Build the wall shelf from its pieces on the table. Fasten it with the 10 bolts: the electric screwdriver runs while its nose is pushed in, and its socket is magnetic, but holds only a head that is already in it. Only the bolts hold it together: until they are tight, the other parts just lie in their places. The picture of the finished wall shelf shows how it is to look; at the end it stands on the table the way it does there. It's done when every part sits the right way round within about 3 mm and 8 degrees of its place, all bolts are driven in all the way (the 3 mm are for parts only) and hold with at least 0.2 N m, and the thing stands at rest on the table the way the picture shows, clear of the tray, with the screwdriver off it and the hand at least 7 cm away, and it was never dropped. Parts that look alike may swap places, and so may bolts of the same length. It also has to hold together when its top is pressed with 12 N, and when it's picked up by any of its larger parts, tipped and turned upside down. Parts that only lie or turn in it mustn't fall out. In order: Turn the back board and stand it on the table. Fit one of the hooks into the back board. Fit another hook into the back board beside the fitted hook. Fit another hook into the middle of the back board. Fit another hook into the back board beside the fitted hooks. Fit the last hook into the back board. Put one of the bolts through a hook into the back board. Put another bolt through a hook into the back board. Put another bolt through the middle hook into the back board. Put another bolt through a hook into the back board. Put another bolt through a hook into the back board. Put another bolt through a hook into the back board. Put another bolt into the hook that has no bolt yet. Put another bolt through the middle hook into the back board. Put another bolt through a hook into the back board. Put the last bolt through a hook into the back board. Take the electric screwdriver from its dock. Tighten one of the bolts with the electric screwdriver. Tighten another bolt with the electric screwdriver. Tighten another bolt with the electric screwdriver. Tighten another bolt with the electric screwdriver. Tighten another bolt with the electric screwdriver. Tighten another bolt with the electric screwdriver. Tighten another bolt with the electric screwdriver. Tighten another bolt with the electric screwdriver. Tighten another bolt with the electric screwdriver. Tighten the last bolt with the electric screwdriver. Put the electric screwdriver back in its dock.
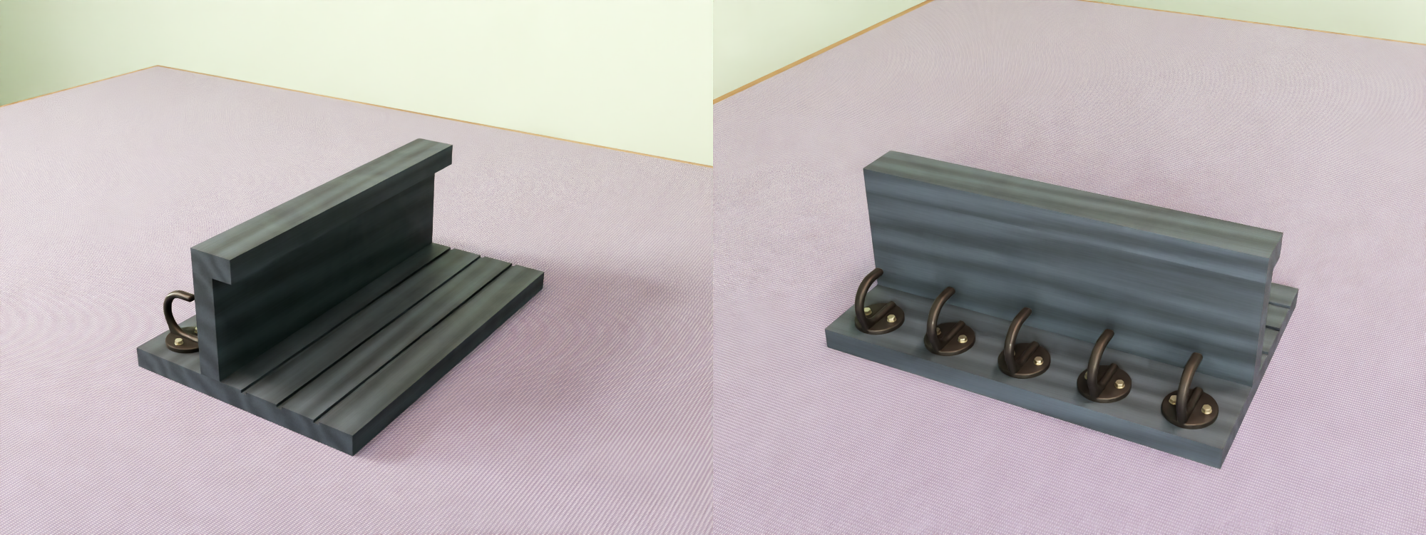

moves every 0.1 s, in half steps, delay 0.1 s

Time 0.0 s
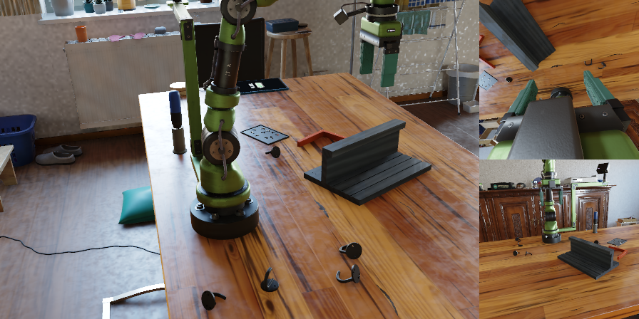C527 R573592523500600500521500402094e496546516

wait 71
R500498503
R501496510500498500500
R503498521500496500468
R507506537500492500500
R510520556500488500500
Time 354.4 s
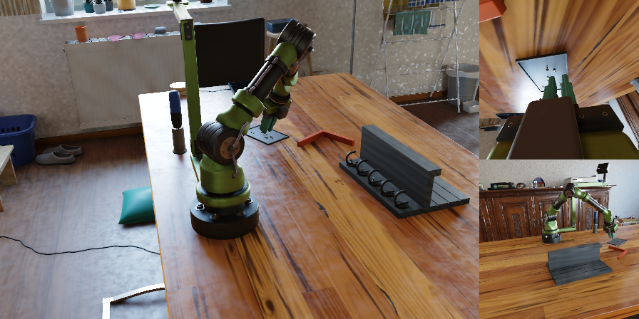C527 R513668639470590533425500434013e531575554

R477514529
R491508514501498501500
R498502504
hold
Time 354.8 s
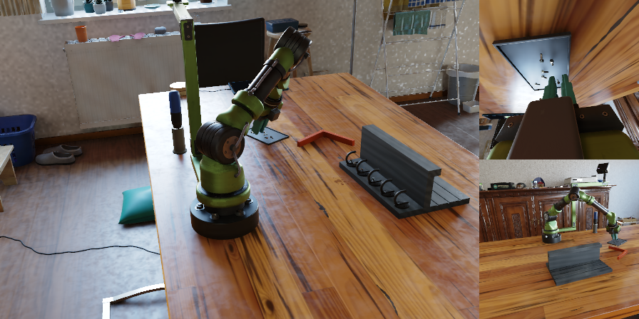C527 R507672646468589533428500431013e530580560

hold
hold
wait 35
R497500506
R491498511
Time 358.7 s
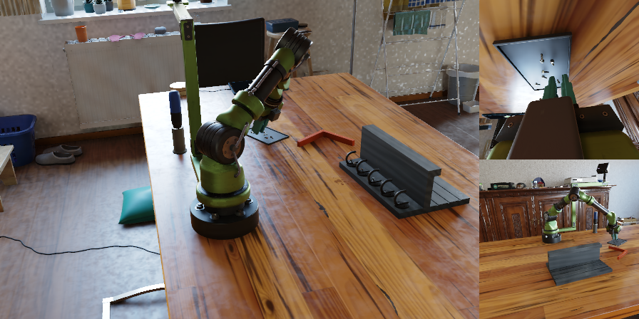C527 R508672646468588534428500431013e530580560

R483500523
R476500536
R473502536
R479504527
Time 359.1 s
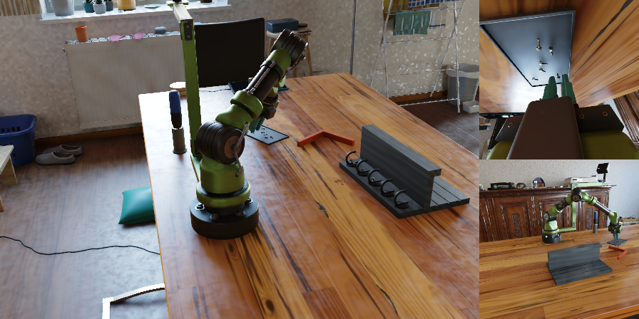C527 R503672651468589533428500431013e527582564

R488508516e498514513
R495510507
R499510501
R500508500
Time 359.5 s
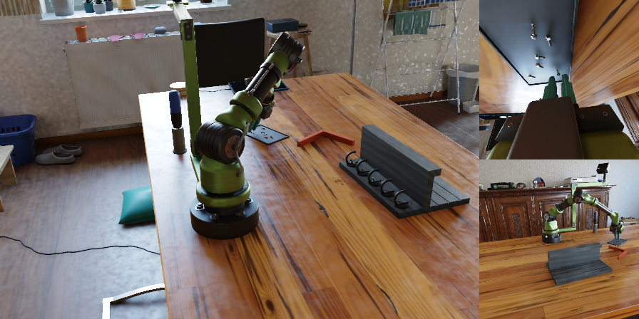C527 R501673654468589534428500431013e526584567

R500506500
hold
hold
R500500500500500500487
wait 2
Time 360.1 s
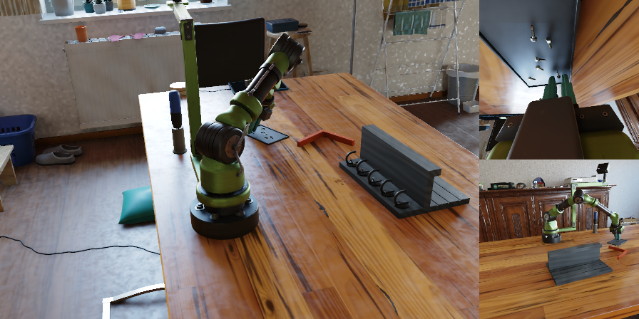C527 R501674654468589534428500431013e526585567

hold
hold
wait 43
R500496500
R500490500
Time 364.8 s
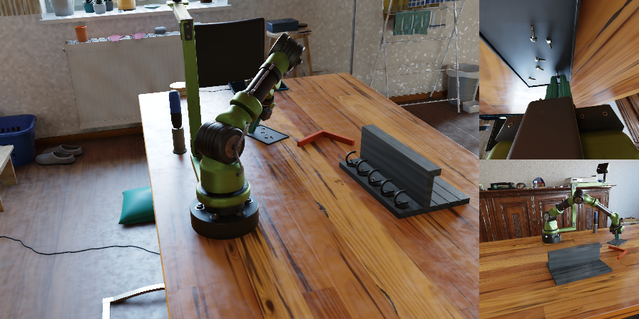C527 R501674654468589534428500431006e526585567

R506478495
R515466484
R530454473
R546450464500502500500
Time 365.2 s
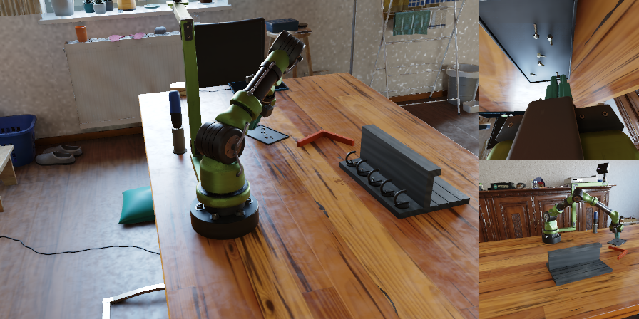C527 R503670653468588534428500431006e526582565

R559450454
R568456446
R573460441499502501500
R576466438e523478436
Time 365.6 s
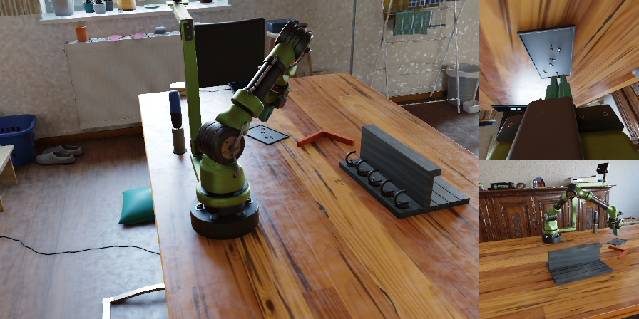C527 R514660643468588534427501431006e530575554

R576470438499502499500
R576472438499502499500
R576472438e517490441
R578472437500502500500
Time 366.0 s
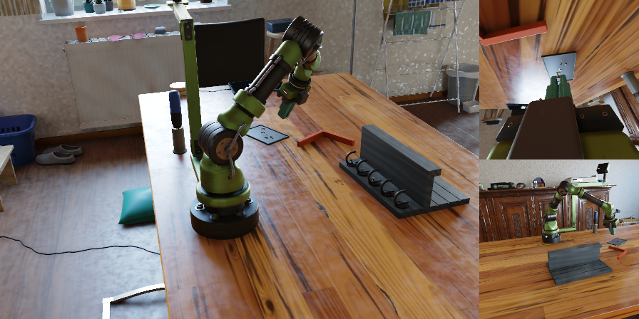C527 R531653630469589535426500433006e534570541

R579474438500502500500
R579474438500502500500
R579476438499502501500
R578478437
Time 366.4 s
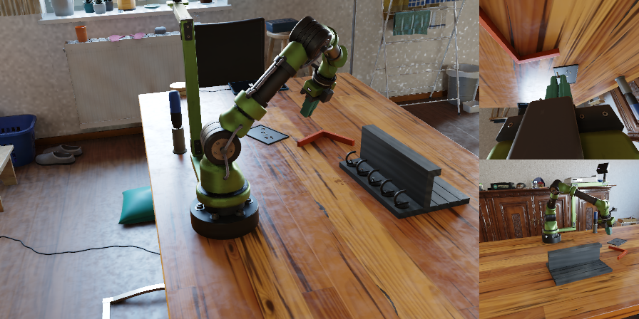C527 R547647617469588535425500434006e537568529

R579482436499502499500
R582482433e513508464
R582482433500502500500
R581486434
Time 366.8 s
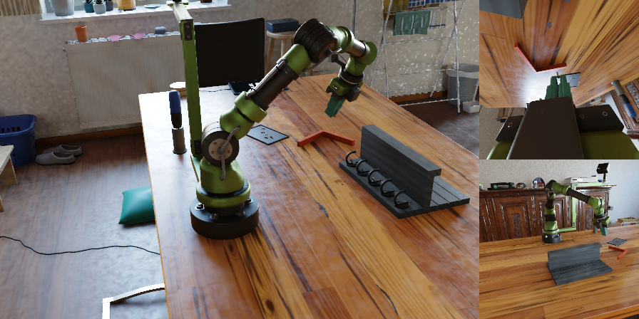C527 R564642603470589535424500435006e539569521

R578494437500502500500
R575502442
R563512450499502499500
R547520462
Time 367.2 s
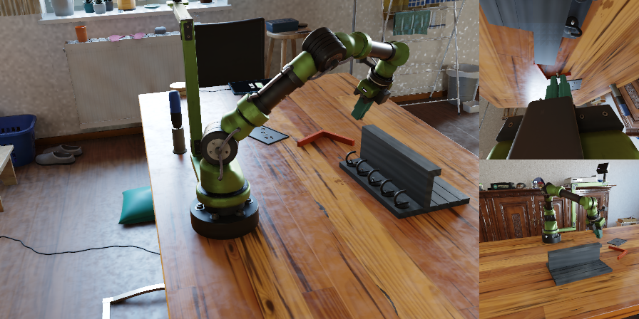C527 R581640589470588536423500436006e543573517

R528522477500502500500
R512520492
R503514497
hold
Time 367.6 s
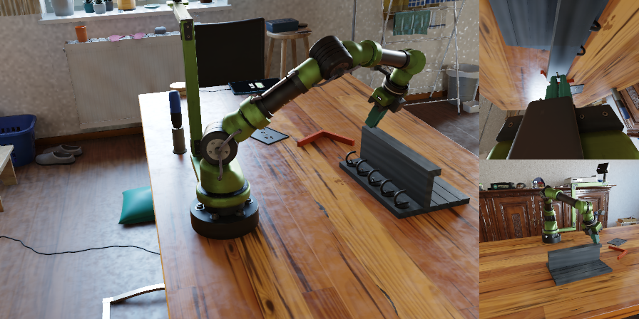C527 R588645584471588536423500437006e546577515

R500502500
hold
hold
hold
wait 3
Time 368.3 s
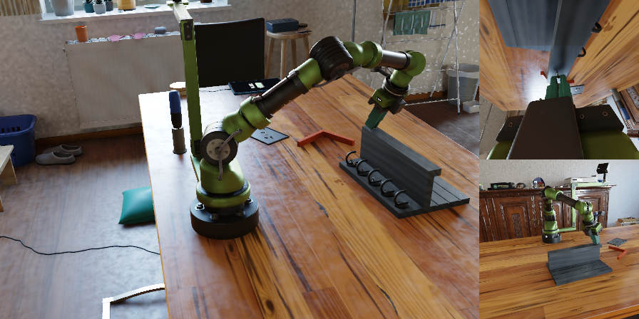C527 R588645584471588536423500437006e546577515

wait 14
R500502500500500500514
R500502500500500500507
hold
hold
hold
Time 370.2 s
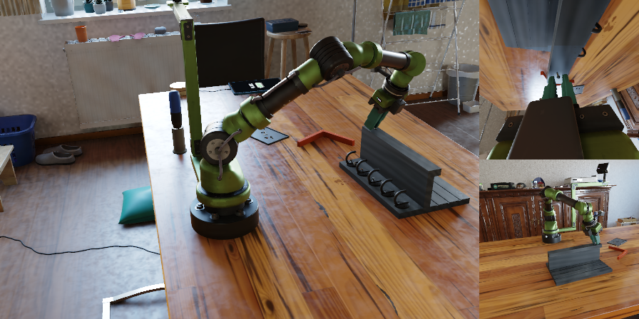C527 R588645584471588536423500437014e546577515

R500498500497500497500
R501496499493500495500
R503490497485502489500e490486512
R506488495475502482500
